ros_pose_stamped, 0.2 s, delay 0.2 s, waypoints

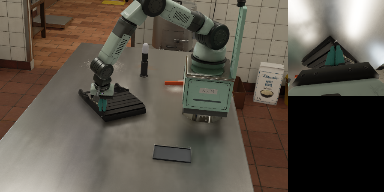R 447 164 62, 3 -31 -95, 99 11 0, 6. Camera 143 1740 874, 7 -90 -42, -99 -11 6
pose: {position: {x: 0.4471, y: 0.1643, z: 0.0619}, orientation: {x: 0.660, y: 0.735, z: -0.104, w: 0.115}}
gripper: {position: 0.0062}

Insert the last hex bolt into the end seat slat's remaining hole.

pose: {position: {x: 0.4471, y: 0.1643, z: 0.0600}, orientation: {x: 0.660, y: 0.735, z: -0.104, w: 0.115}}
gripper: {position: 0.0035}
